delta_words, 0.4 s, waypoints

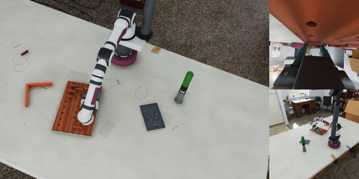R -84 1224 824, 6 48 88, -100 0 7, 46. Camera 1255, 9 82 57, 99 -11 0

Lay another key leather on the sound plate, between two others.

R down 3 open 14
